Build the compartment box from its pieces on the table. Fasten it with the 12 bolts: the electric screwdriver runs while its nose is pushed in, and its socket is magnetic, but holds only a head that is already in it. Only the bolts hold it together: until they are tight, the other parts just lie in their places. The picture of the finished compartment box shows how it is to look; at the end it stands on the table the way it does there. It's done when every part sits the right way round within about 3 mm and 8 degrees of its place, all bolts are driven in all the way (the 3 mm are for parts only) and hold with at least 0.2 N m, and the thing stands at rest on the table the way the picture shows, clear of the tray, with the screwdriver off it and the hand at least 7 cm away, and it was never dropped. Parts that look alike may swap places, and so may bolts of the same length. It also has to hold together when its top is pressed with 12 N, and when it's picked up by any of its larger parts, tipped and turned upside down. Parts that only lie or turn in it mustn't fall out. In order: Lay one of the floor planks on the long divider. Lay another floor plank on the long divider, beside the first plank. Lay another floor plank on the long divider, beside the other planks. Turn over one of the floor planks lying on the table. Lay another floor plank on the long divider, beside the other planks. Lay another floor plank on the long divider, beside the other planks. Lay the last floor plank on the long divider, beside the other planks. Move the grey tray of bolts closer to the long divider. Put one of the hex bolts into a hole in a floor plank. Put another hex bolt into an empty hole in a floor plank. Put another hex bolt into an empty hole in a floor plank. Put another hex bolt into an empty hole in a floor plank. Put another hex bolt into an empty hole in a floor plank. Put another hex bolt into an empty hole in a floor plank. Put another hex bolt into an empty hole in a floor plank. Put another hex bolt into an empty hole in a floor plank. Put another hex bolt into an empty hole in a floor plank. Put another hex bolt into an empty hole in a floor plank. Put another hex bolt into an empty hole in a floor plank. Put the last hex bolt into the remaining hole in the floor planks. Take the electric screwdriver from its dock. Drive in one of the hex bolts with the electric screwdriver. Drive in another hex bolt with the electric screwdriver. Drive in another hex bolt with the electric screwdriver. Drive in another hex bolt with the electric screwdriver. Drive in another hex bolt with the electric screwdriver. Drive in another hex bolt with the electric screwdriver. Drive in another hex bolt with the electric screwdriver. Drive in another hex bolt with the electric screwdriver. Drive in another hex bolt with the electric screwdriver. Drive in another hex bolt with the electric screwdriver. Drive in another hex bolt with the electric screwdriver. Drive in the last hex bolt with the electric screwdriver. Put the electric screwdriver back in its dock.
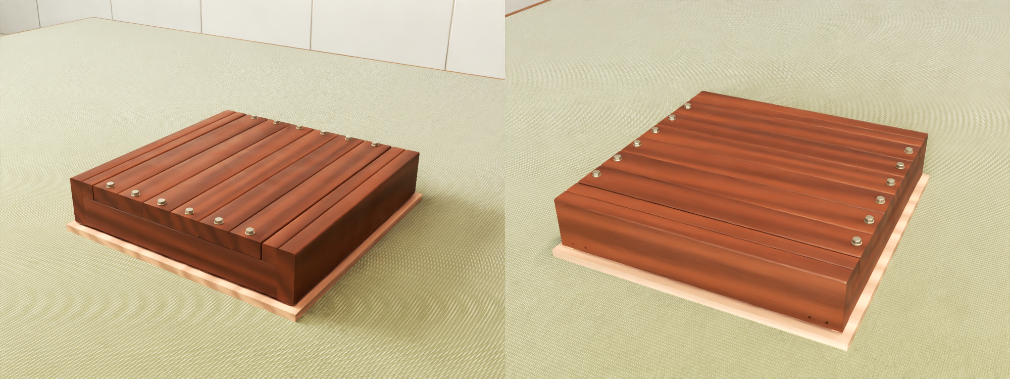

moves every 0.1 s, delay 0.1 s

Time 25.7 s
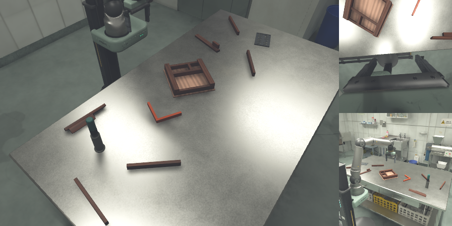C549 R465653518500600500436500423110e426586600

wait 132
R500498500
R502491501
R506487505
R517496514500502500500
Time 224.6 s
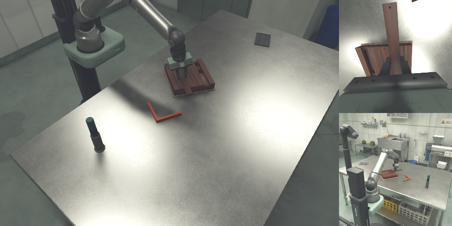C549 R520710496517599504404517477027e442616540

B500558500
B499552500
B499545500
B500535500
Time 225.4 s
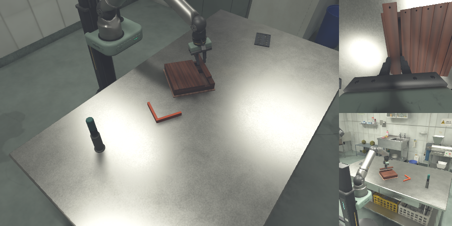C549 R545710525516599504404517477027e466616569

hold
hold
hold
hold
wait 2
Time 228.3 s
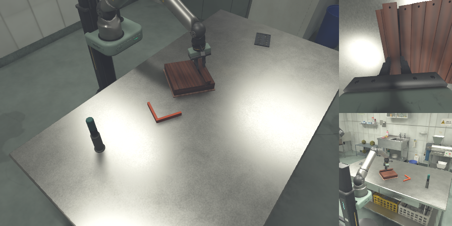C549 R544719524516599504404517477027e468619567

R497503499
R497501499499500502500
R499500500499501504500
R500501500499500506500
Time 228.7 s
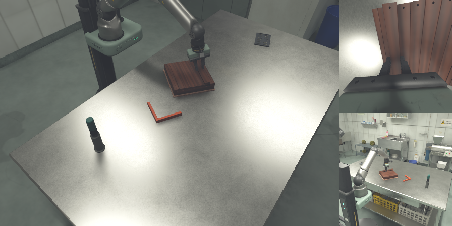C549 R543720524516599503404516477027e468619567

R500501500498500506500
R500501500498500506500
R500501500499500505500
R500501500499500505500
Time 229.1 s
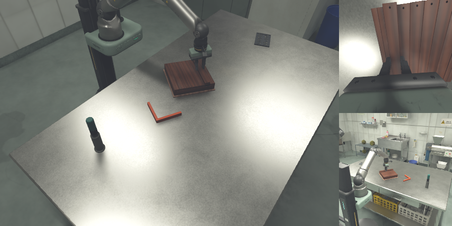C549 R543720524506600501403506477027e473622569

R500502500499500505500
R500503500499500504500
R500503501
R500503500
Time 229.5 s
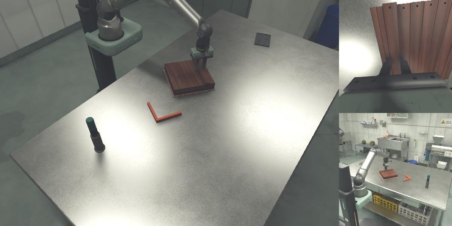C549 R544721524500600500403500477027e475624570

hold
hold
hold
hold
R500500500500500500515
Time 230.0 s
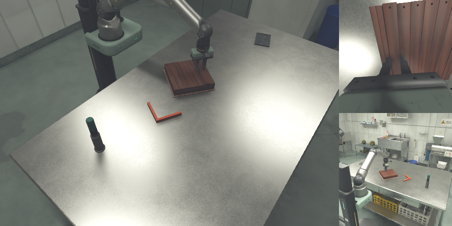C549 R544721524500600500403500477027e475625570

R500500500500500500505
R500499500500500500496
R498490500
R496478500500500500525
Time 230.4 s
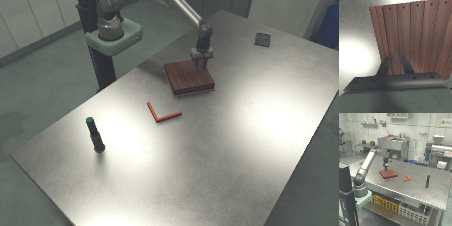C549 R543721524500600500403500477037e475625570

R487467499
R477460498500500500526
R470457498
R470458499500500500512
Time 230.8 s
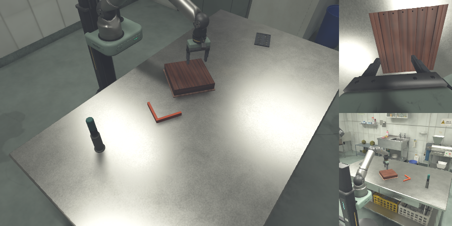C549 R536706524500600499403500477088e469616572

R475466499
R482475499
R491486499
R497495500
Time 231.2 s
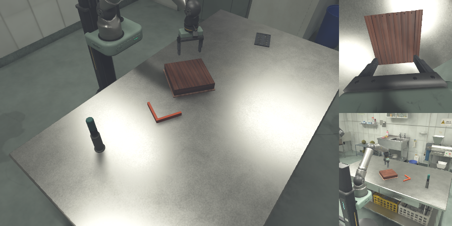C549 R526692523500600499403500477100e459606576

hold
hold
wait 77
B500502500
B500508500
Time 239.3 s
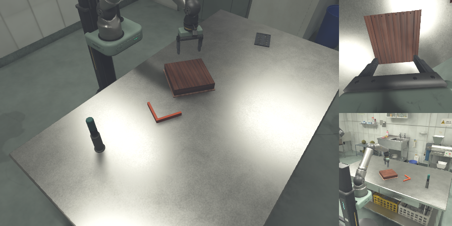C549 R526692523500600499403500477100e458605577

B500516500
B500524500
B500531500
B500537500
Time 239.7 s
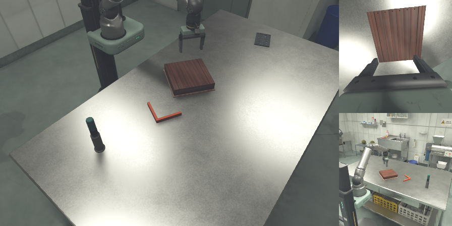C549 R530692528500600499403500477100e462605581

B499543500
B499549500
B500554500
B500559499
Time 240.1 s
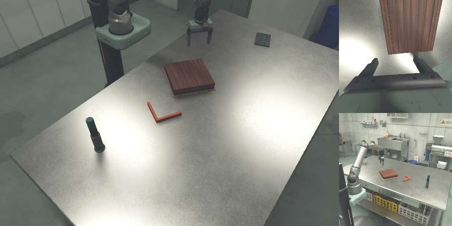C549 R544692545500600499403500477100e478605600

B500562499
B499565500
B499568500
B500570500
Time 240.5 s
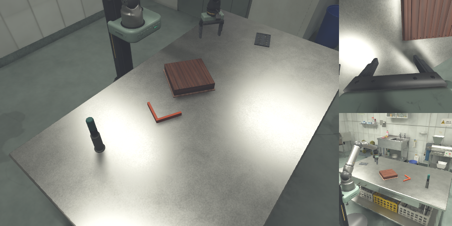C549 R559692563500600499403500477100e491605617

B499570500
B499570500
B500569500
B499568500
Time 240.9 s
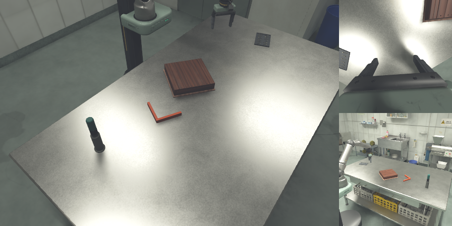C549 R582692590500600499403500477100e516605646

B499566500
B500563499
B500559499
B499554500
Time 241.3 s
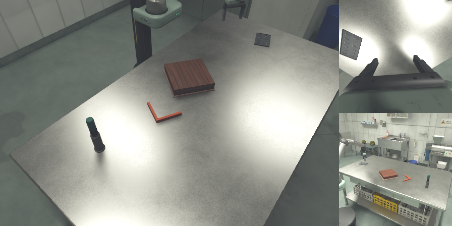C549 R598692610500600499403500477100e530605663

B499549500
B500543500
R500500499 B500537500
B500530500
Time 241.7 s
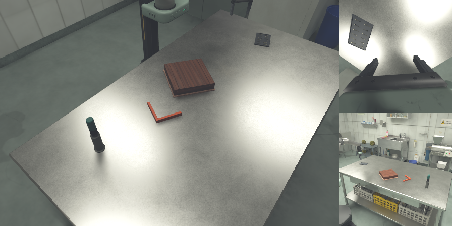C549 R613692628500600499403500477100e547605683

B499523500
B499516500
B501509500
hold
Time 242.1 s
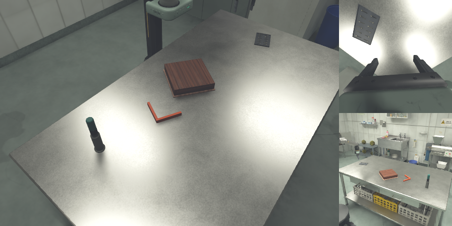C549 R619691635500600499403500477100e551605689

hold
hold
hold
hold
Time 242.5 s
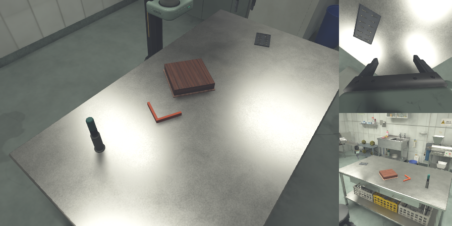C549 R619692635500600499403500477100e551605689

hold
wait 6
R503502499499501500500
R511507497496504501500
R520513494493508502500
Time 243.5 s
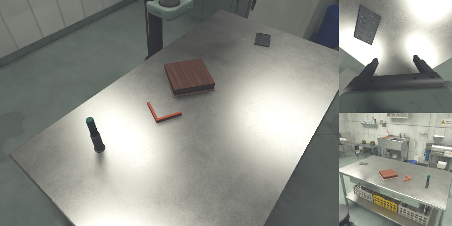C549 R620692635500600498402499479100e552605689

R529518491490512503500
R534521489487514503505
R537524489485514502500
R537523489485514501505
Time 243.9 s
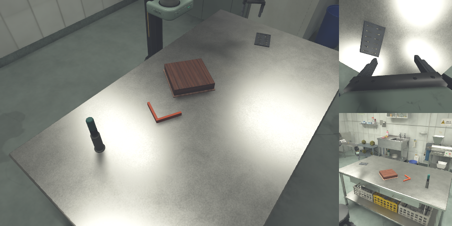C549 R634700631494598482400493497105e564615691

R538523489485515500500
R538523488484515499500
R536522488485513499500
R532519490487511499500
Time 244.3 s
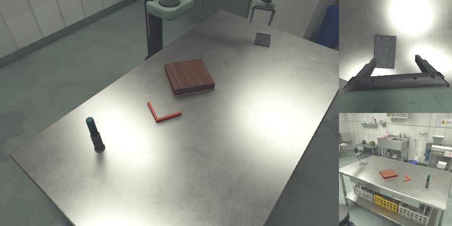C549 R650710626487592463402495521110e580634694

R524515493489508499500
R515510496492505499500
R507504498
hold
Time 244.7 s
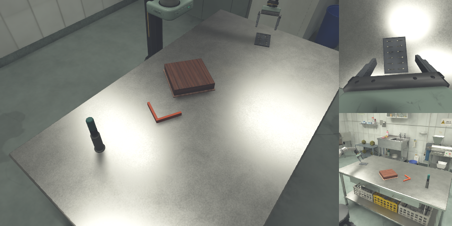C549 R659716623483586452405500532110e589654693

R500500500500500499500
hold
hold
hold
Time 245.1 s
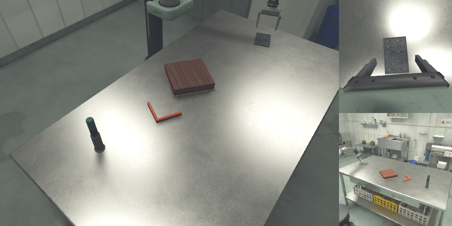C549 R659716623484586452405500532110e589654693

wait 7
R500500499
R499507496
R497516491
R496523487
R496526485500501500500
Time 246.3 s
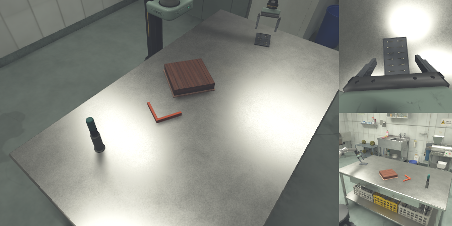C549 R658719621484586452405500532110e589656692

R496523488
R497517493
R499512498
R500512499
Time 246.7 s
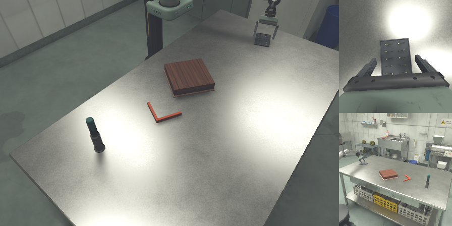C549 R657729616483586452406500533110e589663688

R500507500
hold
hold
R501500500500500500495
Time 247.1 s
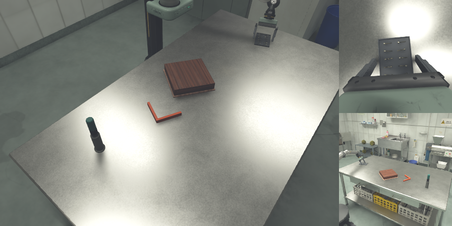C549 R657732616483586452406500533110e589664688

hold
R500500500500500500495
hold
R500500500500500500495
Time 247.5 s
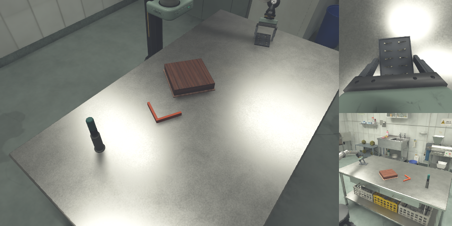C549 R657732616483586452406500533100e589664688

hold
R500500500500500500495
hold
hold
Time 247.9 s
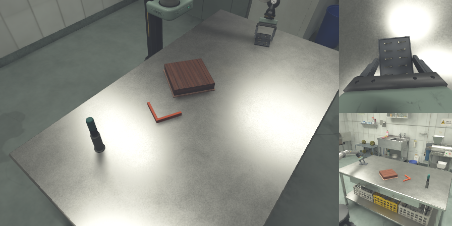C549 R657732616483586452406500533096e589664688

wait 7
R500496500
R500492500500499500500
R499486503500498500500
R497481506500496500500
R495482511500493500500
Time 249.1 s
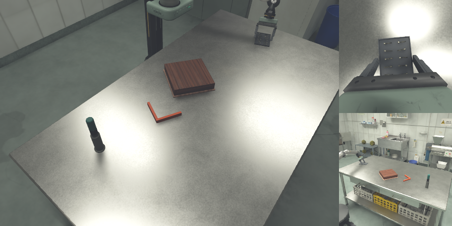C549 R657730617484586452405500532096e589661689

R492488515499490500500
R488492521499486500500
R485495526500483500500
R482495532500480500500
